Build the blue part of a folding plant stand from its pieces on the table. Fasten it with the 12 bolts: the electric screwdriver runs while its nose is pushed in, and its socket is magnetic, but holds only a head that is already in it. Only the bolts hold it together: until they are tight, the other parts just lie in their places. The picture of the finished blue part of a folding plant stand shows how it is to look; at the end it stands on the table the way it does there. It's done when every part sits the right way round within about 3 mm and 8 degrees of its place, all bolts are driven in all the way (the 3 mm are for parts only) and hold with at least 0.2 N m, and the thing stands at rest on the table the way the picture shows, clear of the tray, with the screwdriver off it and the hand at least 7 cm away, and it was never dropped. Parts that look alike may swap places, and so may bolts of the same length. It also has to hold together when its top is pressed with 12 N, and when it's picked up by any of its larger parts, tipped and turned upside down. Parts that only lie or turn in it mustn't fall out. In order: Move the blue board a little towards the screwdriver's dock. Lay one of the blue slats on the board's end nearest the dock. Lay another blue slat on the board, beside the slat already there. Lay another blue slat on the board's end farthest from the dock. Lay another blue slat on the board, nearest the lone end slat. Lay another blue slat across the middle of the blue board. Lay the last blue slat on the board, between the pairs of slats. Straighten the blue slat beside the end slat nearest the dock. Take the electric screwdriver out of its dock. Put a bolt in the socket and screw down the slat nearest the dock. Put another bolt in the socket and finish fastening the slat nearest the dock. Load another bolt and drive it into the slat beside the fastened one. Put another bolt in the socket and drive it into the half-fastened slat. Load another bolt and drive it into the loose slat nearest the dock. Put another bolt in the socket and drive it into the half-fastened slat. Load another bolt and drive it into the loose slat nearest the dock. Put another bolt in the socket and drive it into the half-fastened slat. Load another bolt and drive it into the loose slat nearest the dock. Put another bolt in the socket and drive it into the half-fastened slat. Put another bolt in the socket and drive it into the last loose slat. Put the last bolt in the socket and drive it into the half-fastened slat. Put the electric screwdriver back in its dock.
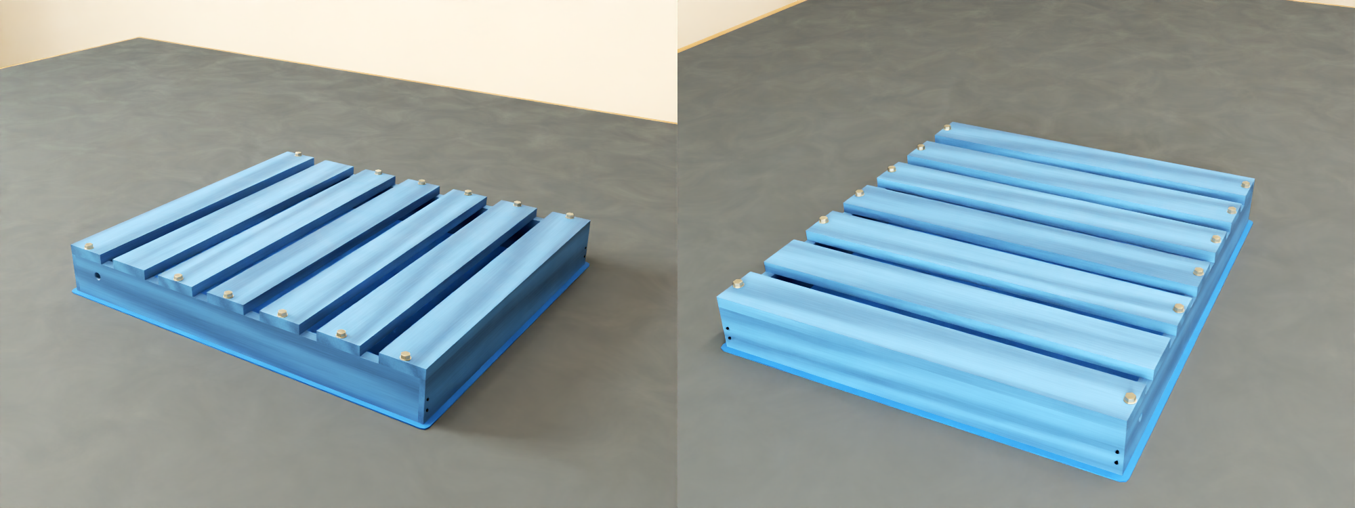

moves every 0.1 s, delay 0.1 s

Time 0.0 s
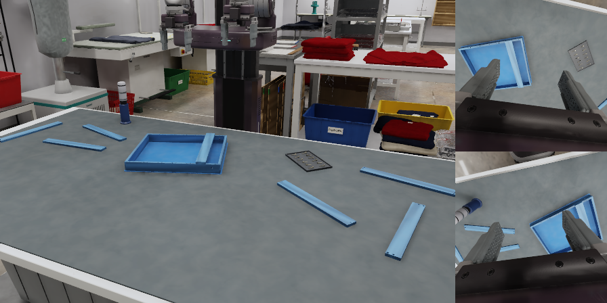C523 R449551634500600501591500459094e448440678 L509542591500600500591500459094e524439642

R500499501 L500499501
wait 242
B500498500
B502489500
B505475500
B508462500
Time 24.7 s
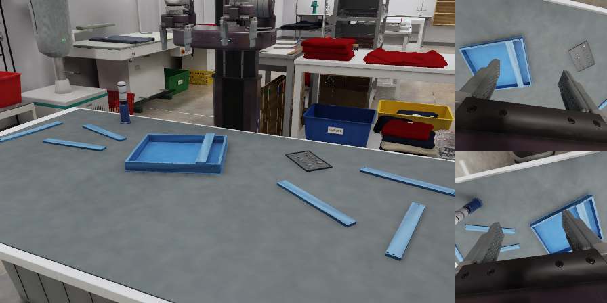C523 R447551634499600501591501459094e443440679 L507542592500600500591500459094e519439643

B510452500
B511446500
B511444500
B511446500
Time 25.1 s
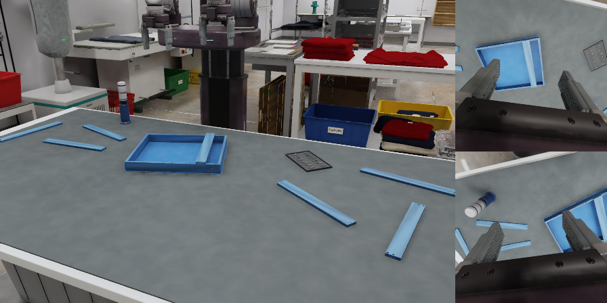C523 R423551640500600500591500459094e420440684 L483542597501600500591499459094e496439648

B509453500
B507463500
B505476500
hold
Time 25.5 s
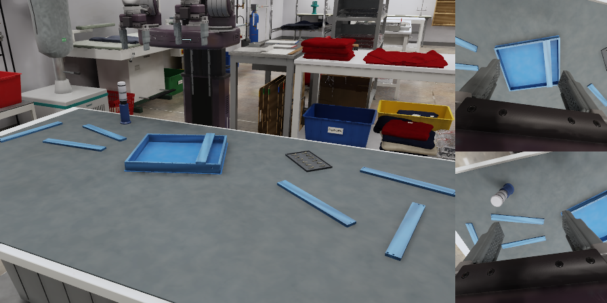C523 R404551644500600500591500459094e404440688 L464542602501600500591499459094e479439652

hold
hold
hold
hold
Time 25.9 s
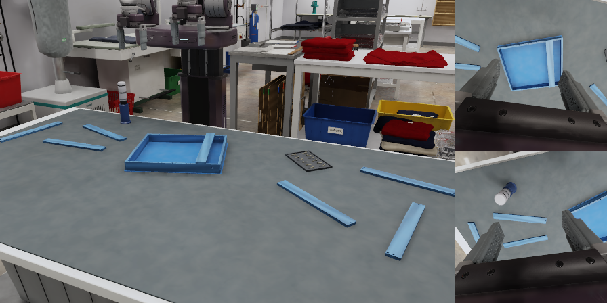C523 R405551644499600501591501459094e403440688 L465542601500600500591500459094e479439652

hold
hold
hold
hold
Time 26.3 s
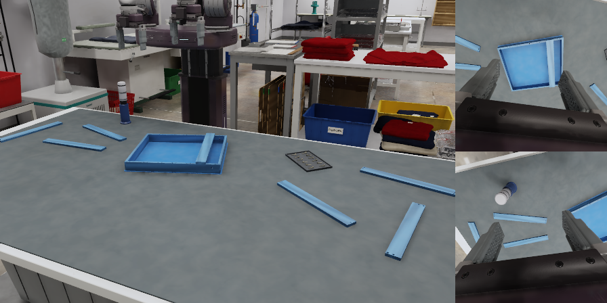C523 R404551644500600501591500459094e403440688 L463542601500600500591500459094e479439652

hold
hold
hold
hold
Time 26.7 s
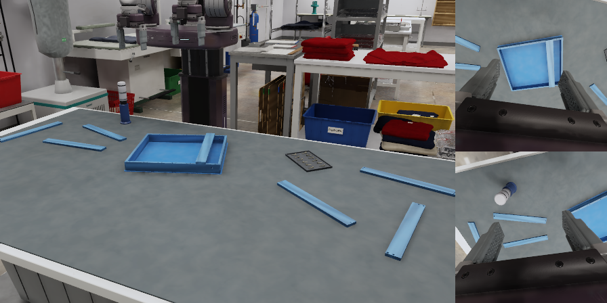C523 R404551644500600501591500459094e403440688 L464542601500600500591500459094e479439652

hold
hold
hold
hold
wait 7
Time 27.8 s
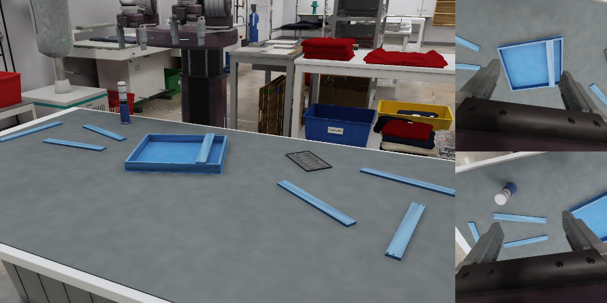C523 R404551644500600501591500459094e403440688 L464542601500600500591500459094e479439652

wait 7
R499500501 L500500501
R496502501 L501503499
R493504501500500500460 L502507496500499500460
R486509500500501500460 L503515491500497500460
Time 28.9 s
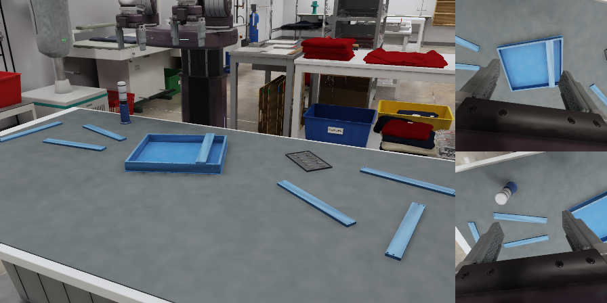C523 R402553644500600501591500459080e403441687 L464544600500600500591500459074e479440650

R479514500500501500470 L505522486500496500476
R472519500500501500500 L508530482499496500500
R466523500500502500500 L510536478499495500500
R462526500499502501500 L510539476499494500500
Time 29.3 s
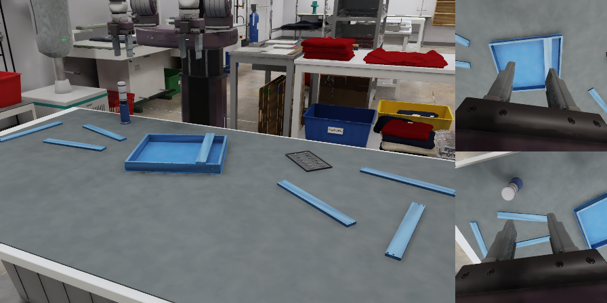C523 R391561643501600501590500457050e396445681 L468557592500600501594500466050e478449638

R461527500499502501500 L509541476499494500500
R461527501 L509542477499494500500
R461527501500502501500 L510542476499494500500
R461526500 L510541475499494500500
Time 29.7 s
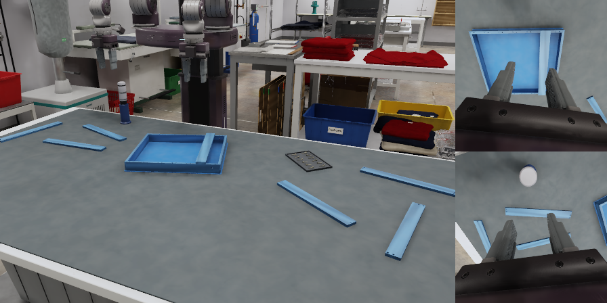C523 R373574643501600501589499455050e384455673 L472576581500600501597500475050e479464623

R461526500499502501500 L510542474499494500500
R461527500499502501500 L510542474499494500500
R461527500 L510541474498494500500
R461526500500502501500 L510541475498495500500
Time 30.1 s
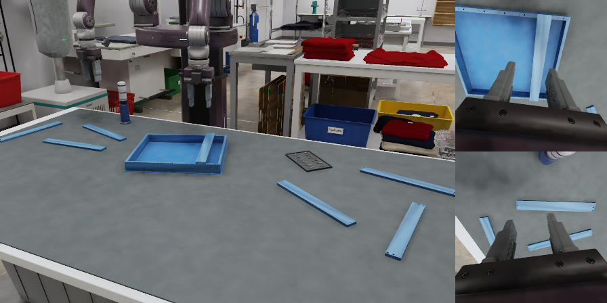C523 R356586642501600500588499453050e371466669 L476595569500600501599500484050e481484612

R461526500 L509540476499495500500
R460527500499502501500 L508537480499495500500
R460528499499502502500 L506532485498496500500
R461527499500502502500 L504524490
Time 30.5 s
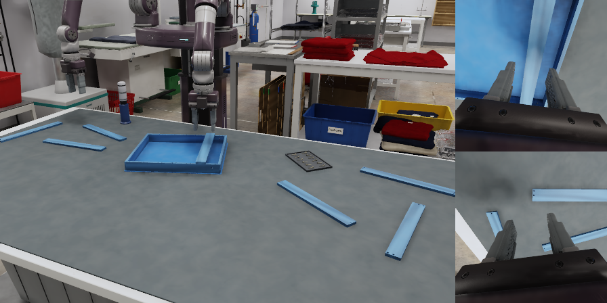C523 R338598642501600500587499450050e359479668 L479612560500600501600500491050e483503606

R461526499500502501500 L503518494499499500500
R461525499 L502511497
R461526500499502501500 L501505500
R462526500 L500501501
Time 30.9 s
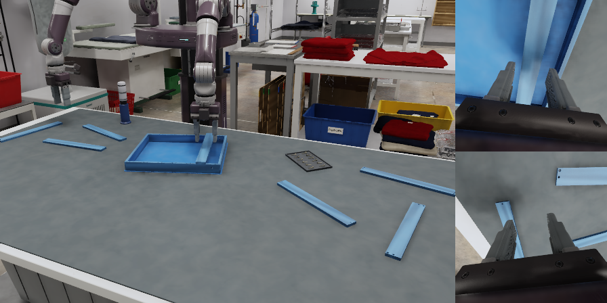C523 R321610641501600501585499447050e349495669 L480618558500600501600500492050e484511606

R464526499499501501500
R470524499500501501500
R477522500500501501500
R484518500499501502500
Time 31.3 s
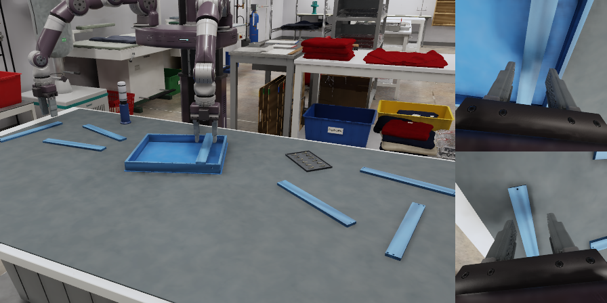C523 R308622641502600501584499446050e343513672 L480618558500600501600500491050e484510606

R491514499
R496508500
R499504500
R500502500
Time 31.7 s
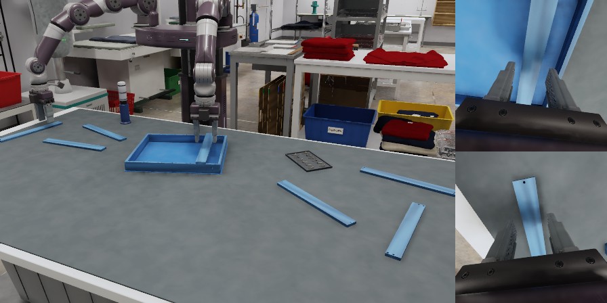C523 R305626640500600500584500446050e343520673 L480618558500600501600500491050e484510606

hold
R501499501
hold
hold
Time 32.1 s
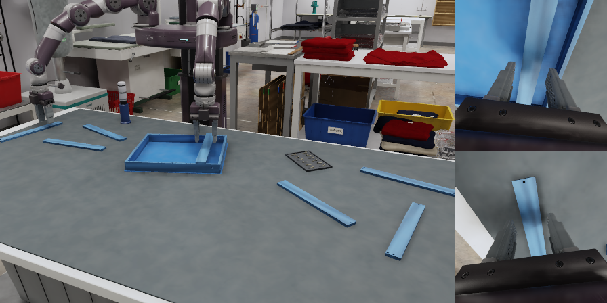C523 R305627640500600500584500446050e343520673 L480618558500600501600500491050e484511606

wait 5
L501500501
L501502501
L500505501
L500508501
L500510501499500500500
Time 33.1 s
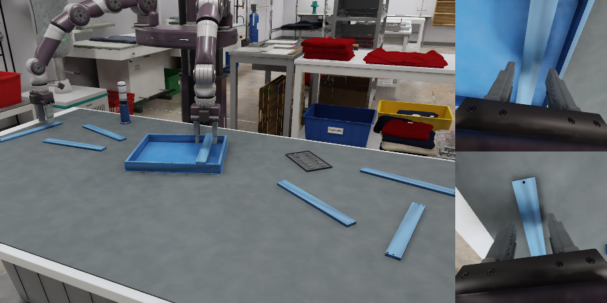C523 R305627640500600500584500446050e343520673 L480620558500600501600500491050e484513606

L501510501
L501509501
L501507501
L500506501
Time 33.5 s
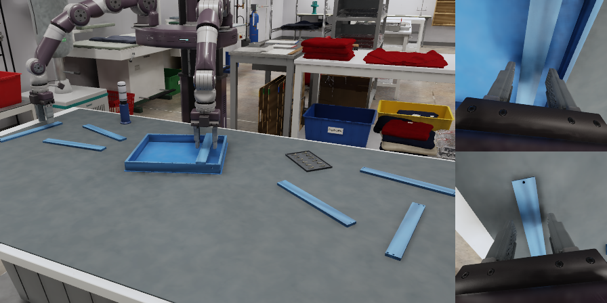C523 R305627640500600500584500446050e343520673 L480625558500600500600500491050e484517606

L500505501
L500503501
hold
hold
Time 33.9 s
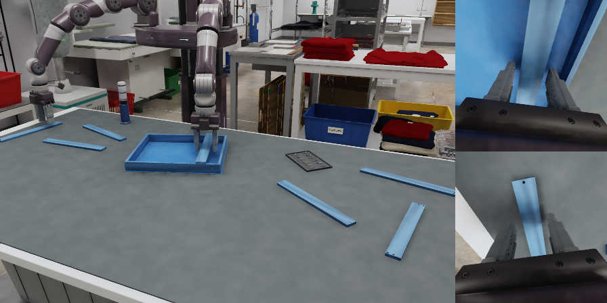C523 R305627640500600500584500446050e343520673 L480627558500600500600500491050e484519606

L501499501500500500460
L501499501500500500460
L501499501500500500460
L501499500500500500490
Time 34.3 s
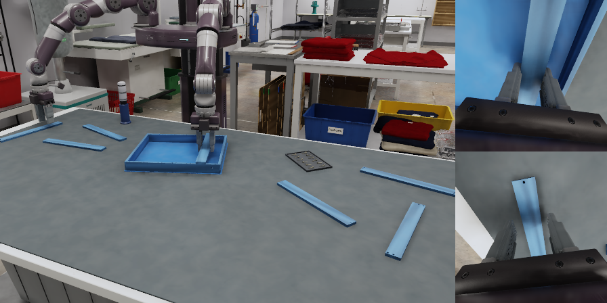C523 R305627640500600500584500446050e343520673 L480627558500600500600500492032e484519606

L501499500500500500490
L501499500500500500490
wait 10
L501498501
L501496501
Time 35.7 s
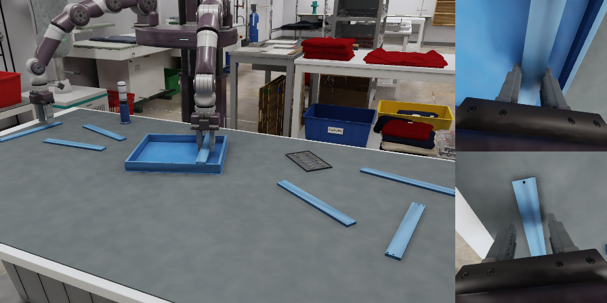C523 R305627640500600500584500446050e343520673 L480627558500600500600500492032e484520606

L501494501
L501491501
L501489501
L500490501
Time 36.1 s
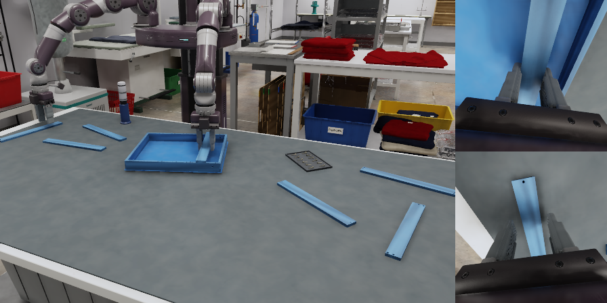C523 R305627640500600500584500446050e343520672 L480625558500600500600500491032e484516606

L500493501
hold
hold
L500498501
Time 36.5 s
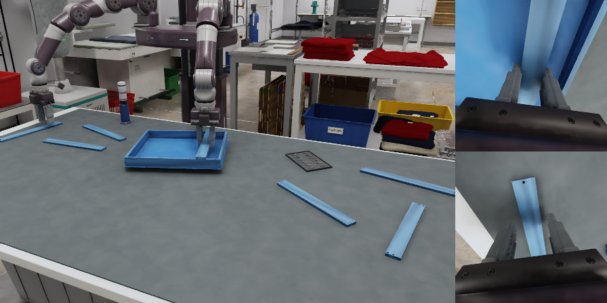C523 R305627640500600500584500446050e343520673 L480623558500600500600500492032e484515606

hold
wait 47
L500498503500501501500
L499498505500502501500
L498498510500503501500
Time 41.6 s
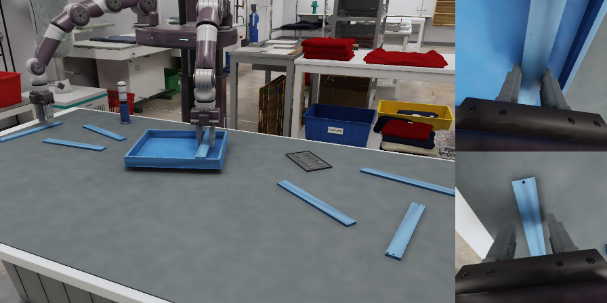C523 R305627640500600500584500446050e343520673 L480623559500600500599500490032e484514606

L496499516500506501500
L494498521500508500500
L494498527500510500500
L493498529501511501500
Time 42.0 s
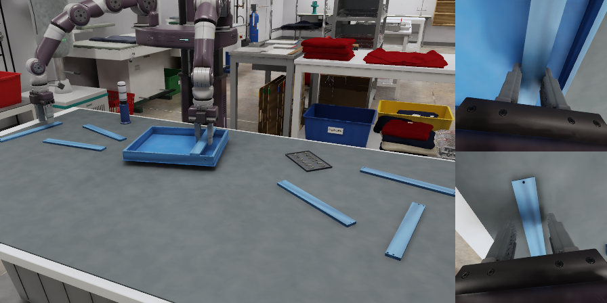C523 R305627640500600500584500446050e343520673 L477623568500600499597500478032e481508607

L492499529501511501500
L493500527501510501500
L494501523501508500500
L496503517500506500500
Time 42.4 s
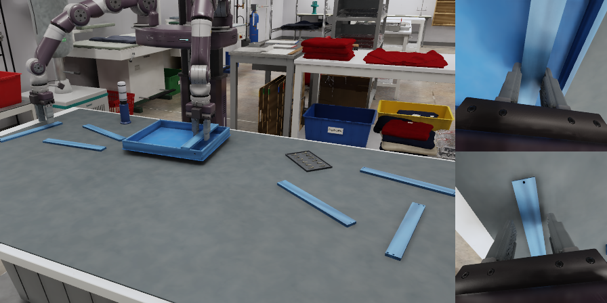C523 R305627640500600500584500446050e343520673 L474623579500600500593500463032e479503609

L497504511500504501500
L499505506
L500505503
L501504501
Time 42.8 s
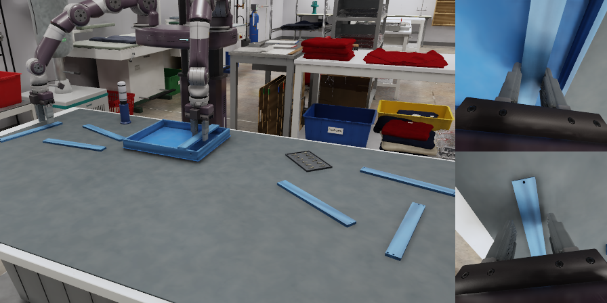C523 R305627640500600500584500446050e343520673 L473626582500600500591500459032e478504609

L501502500
L500501501
hold
hold
